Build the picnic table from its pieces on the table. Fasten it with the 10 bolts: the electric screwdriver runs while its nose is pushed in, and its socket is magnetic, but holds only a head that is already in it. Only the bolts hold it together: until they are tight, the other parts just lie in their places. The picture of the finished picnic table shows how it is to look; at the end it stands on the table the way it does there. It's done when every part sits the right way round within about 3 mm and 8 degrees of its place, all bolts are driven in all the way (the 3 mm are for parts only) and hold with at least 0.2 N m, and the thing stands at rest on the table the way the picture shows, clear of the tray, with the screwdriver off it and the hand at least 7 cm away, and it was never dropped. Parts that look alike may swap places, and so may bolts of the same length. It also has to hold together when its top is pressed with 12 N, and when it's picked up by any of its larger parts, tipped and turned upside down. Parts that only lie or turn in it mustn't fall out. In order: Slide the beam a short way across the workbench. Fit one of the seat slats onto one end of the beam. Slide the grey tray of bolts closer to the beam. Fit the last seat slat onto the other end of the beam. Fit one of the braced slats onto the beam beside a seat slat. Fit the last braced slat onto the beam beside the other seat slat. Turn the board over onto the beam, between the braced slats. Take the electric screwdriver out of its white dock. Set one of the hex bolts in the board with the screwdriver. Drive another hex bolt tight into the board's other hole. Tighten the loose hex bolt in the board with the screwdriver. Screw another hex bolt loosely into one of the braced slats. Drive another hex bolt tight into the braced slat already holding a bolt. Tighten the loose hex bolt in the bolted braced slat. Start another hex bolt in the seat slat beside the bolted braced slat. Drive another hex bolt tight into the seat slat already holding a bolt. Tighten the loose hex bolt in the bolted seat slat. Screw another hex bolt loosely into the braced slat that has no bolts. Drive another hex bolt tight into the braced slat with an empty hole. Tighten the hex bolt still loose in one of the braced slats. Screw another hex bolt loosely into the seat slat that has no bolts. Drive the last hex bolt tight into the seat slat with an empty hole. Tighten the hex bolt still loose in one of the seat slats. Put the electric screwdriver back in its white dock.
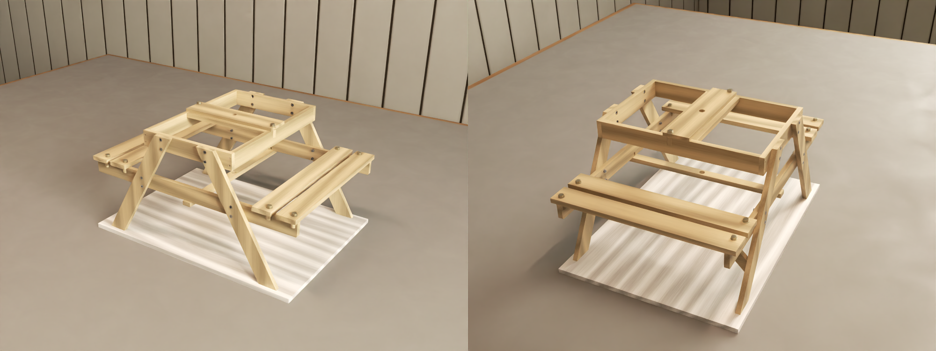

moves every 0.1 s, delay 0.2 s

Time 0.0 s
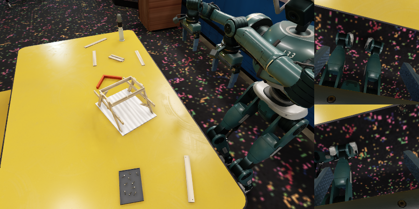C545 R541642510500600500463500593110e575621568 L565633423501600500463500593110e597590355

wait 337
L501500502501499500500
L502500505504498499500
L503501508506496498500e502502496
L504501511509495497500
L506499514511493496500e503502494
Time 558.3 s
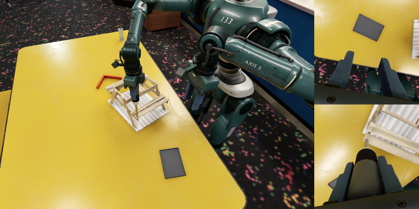C545 R473658425500600500523500597035e485583495 L525618370487599499463496593040e599582342

hold
hold
hold
R500504500
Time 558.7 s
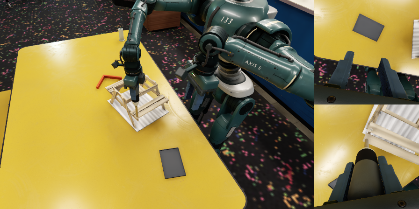C545 R473658425500600500523500597035e485583495 L525618370487599499463496593040e599582342

hold
hold
hold
hold
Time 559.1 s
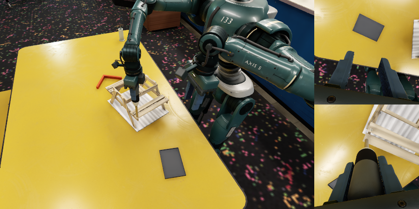C545 R473658425500600500523500597035e485583495 L525618370487599499463496593040e599582342

hold
R499504500
hold
hold
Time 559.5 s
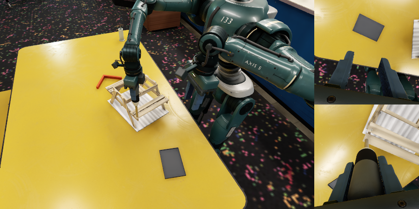C545 R473658425500600500523500597035e485583495 L525618370487599499463496593040e599582342

hold
R499504500
hold
R500504501
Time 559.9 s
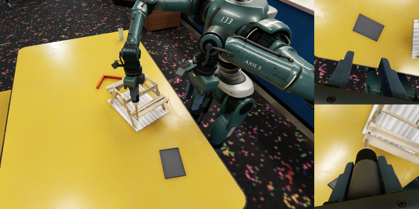C545 R473658425500600500523500597035e485583495 L525618370487599499463496593040e599582342

hold
hold
R499504500
hold
hold
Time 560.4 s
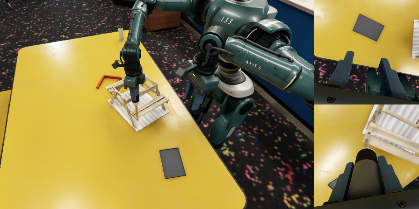C545 R473659425500600500523500597035e484583495 L525618370487599499463496593040e599582342

R500505501
hold
hold
hold
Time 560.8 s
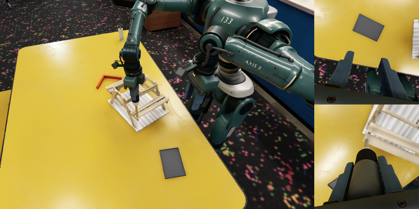C545 R473659425500600500523500597035e484583495 L525618370487599499463496593040e599582342

hold
hold
hold
hold
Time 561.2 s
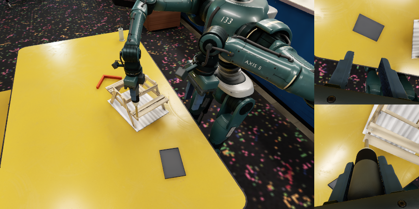C545 R473659425500600500523500597035e484583495 L525618370487599499463496593040e599582342

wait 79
R499501500
R499497500
R498498504497500500500
R498500509493500499500
R496501514488501498500
R496502518486500498500
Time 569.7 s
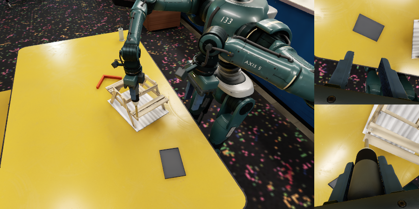C545 R473658425500600499523501597035e484583497 L525618370487599499463496593040e599582342

R495503519485500498500e491503545
R496505518485500498500
R496505516487500498500
R497504513489500498500
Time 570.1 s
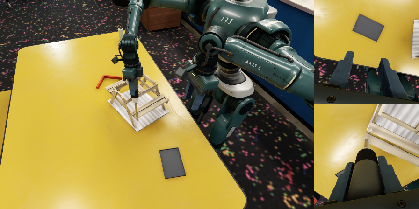C545 R471659434505597475524523594035e478585520 L525618370487599499463496593040e599582342

R498502508493500499500
hold
R499495502
R499490503
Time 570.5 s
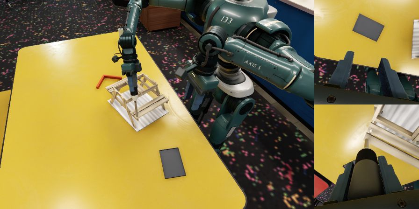C545 R470660439508592461524536590035e478588530 L525618370487599499463496593040e599582342

R499482505
R499474506
R498465510e504481512
R498458515501500500500
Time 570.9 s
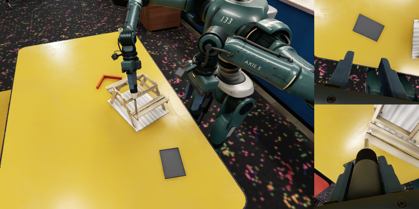C545 R470657440507592462524535590035e478586531 L525618370487599499463496593040e599582342

R496464526502500501500
R493477538503499501500
R491489546503499500500
R490495549503499500500e513500537
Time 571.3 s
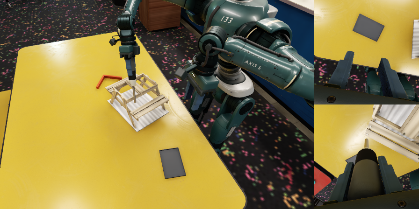C545 R468640449506593464524534591035e482578543 L525618370487599499463496593040e599582342

R490497550503499501500
R491497550504500501500
R491497549504500501500
R489499549503499501500e517503531
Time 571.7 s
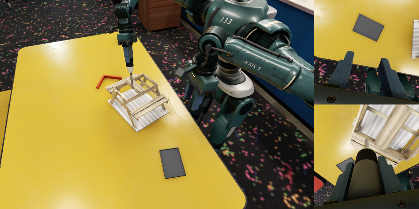C545 R464638468506594467522531593035e486578555 L525618370487599499463496593040e599583342

R489500549503499501500
R490500549504499501500
R491500549504499500500
R491500548504499500500
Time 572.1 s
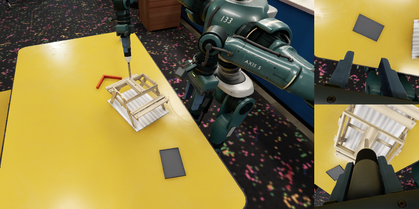C545 R460637489505596472521527594035e493580569 L525618370487599499463496593040e599582342

R491499548504499501500
R491498549503500501500
R492498549503500501500e520505518
R492499549504499501500
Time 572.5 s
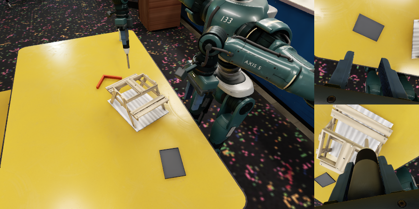C545 R456638510504597478519521596035e501584579 L525618370487599499463496593040e599582342

R493498549504499501500
R495497549504499501500
R496497548503499501500
R496498548503500501500
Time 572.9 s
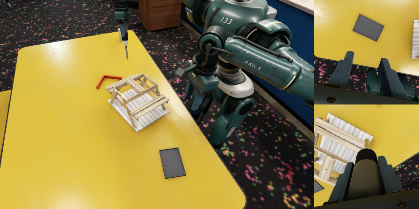C545 R452637534503598483518516597035e511589588 L525618370487599499463496593040e599583342

R496498549504500501500
R496498549504499501500
R497499548504499500500
R498499548504499500500
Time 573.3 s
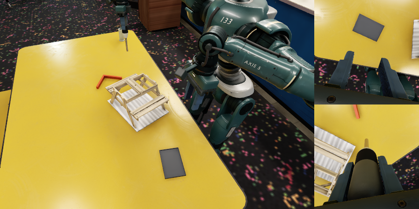C545 R450636552502599487517512598035e516592592 L525618370487599499463496593040e599583342

R498499548503499501500
R498499549503500501500
R497499549504500501500
R497499549504499501500
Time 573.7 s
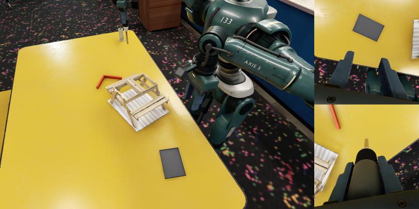C545 R449636573501600492516508598035e521595594 L525618370487599499463496593040e599583342

R497501548504499501500
R498504547504499501500
R497512538
R497521525502500500500
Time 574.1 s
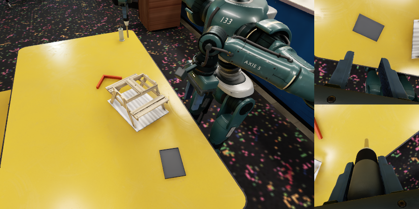C545 R448637597500600497515503599035e522595595 L525618370487599499463496593040e599583342

R498522513502500500500
R499516504
R500508500
hold
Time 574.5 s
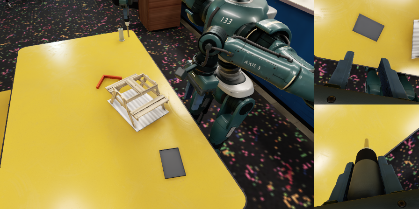C545 R447645607500600500514500599035e521595594 L525618370487599499463496593040e599583342

hold
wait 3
B500499500
B500496500
B500492500
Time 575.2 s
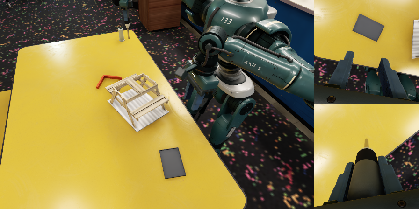C545 R447647607500600500514500599035e521596594 L525618370487599499463496593040e599583342

B500488500
B500484500
B500479500
B500476499
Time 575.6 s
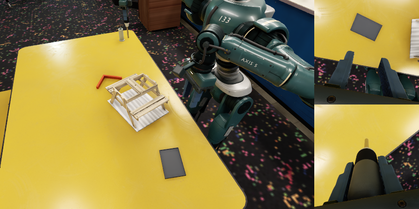C545 R445647612500600500514500599035e519596599 L523618375487599499463496593040e597583346

B500473499
B500470500
B500467500
B500465499
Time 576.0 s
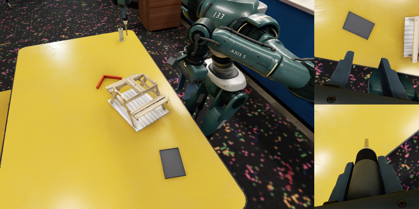C545 R441647623500600500514500599035e515596610 L519618386487599499463496593040e593583357

B500464499
B500463500
B499462500
B499462499
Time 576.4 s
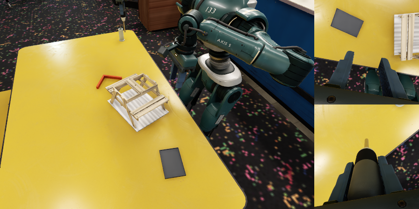C545 R436647636500600500515500599035e511596621 L514618399487599499463496593040e589583368

B500463499
B500464500
B500465500
B500467499
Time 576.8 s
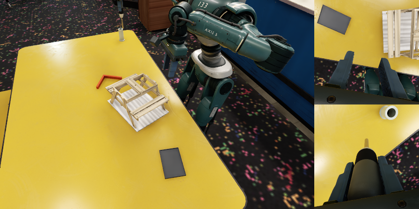C545 R431647651500600500515500599035e506596636 L508618414487599499463496593040e583583383

B500470499
B500473500
B500476500
B500480500
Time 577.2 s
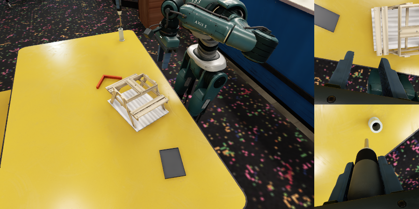C545 R425647666500600500515500599035e500596653 L502618429487599499464496593040e576583399

B500484500
B500488500
B500492500
hold
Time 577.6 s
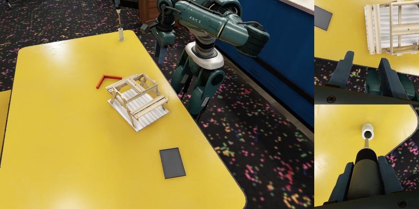C545 R423647673500600500515500599035e497596660 L500618436487599499464496593040e574583406

hold
hold
hold
hold
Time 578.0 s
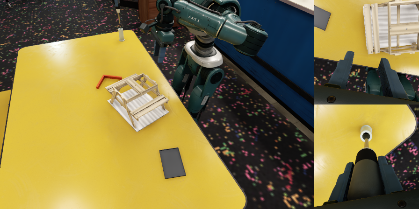C545 R422647673500600500515500599035e497596660 L499618436487599499464496593040e573583407

hold
hold
hold
hold
hold
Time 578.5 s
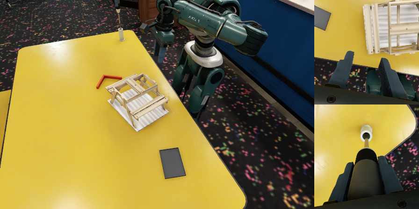C545 R422647673500600500515500599035e497596660 L499618436487599499464496593040e573583407

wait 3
R500502500
R500508499
R499511499
R499510499
R499505499
hold
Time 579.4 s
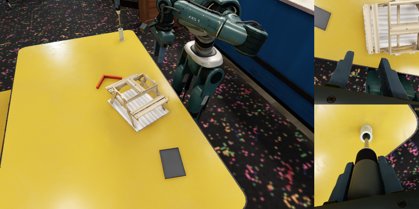C545 R422651673500600500515500599035e496596660 L499618436487599499464496593040e573583407

hold
hold
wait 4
R500501500
R501509500
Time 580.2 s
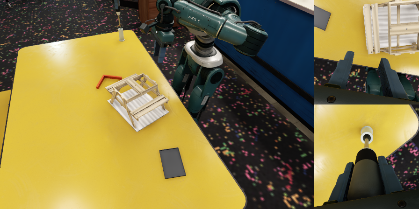C545 R422652673500600500515500599035e496596660 L499618436487599499464496593040e573583407

R501517500
R501523500
R500527500
R500529500
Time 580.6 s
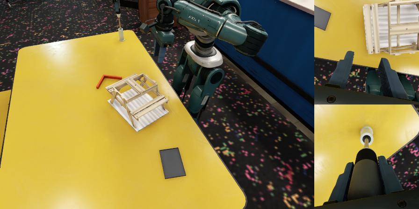C545 R422658673500600500515500599035e496596660 L499618436487599499464496593040e573583407

R500528500
R501526500
R501523500
R500518500
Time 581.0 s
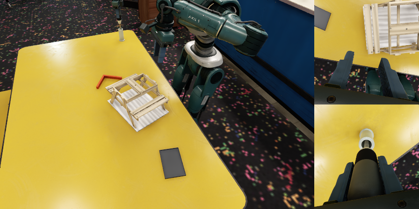C545 R422671673500600500515500599035e494597659 L499618436487599499464496593040e573583407

R500514500
R500512500
R500510500
R500507500
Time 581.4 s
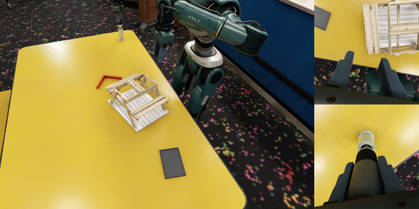C545 R422679673500600500515500599035e491598657 L499618436487599499464496593040e573583407

R501505499
R500503499
R500502500
hold
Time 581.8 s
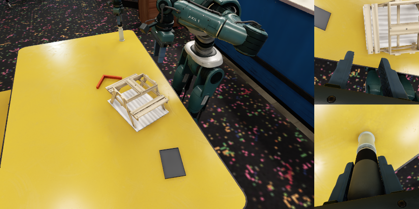C545 R422683673500600500515500599035e490599656 L499618436487599499464496593040e573583407

hold
R499499500
hold
hold
R500500500500500501522
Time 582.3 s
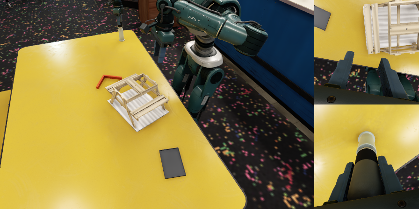C545 R422683673500600500515500599035e489599656 L499618436487599499464496593040e573583407

hold
hold
hold
hold
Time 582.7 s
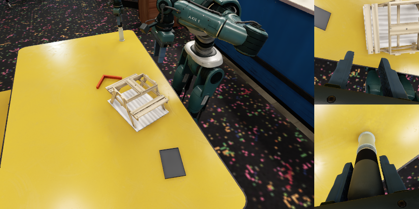C545 R422683673500600500515500599045e490599656 L500618436487599499464496593040e573583407

hold
R500499500
R499489500
R499477500
R500468501
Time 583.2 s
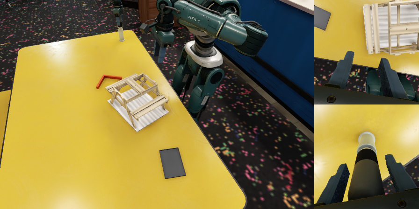C545 R422682673500600500515500599057e490599657 L499618436487599499464496593040e573583407

R501463502
R501465500
R500471499
R500479499
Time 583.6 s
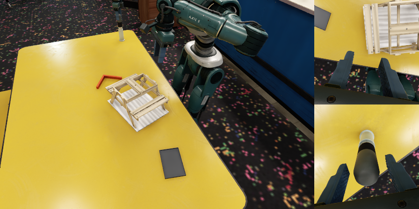C545 R422670673499600500515500599057e494597659 L500618436487599499464496593040e573583407

R501487499
R501494500
hold
hold
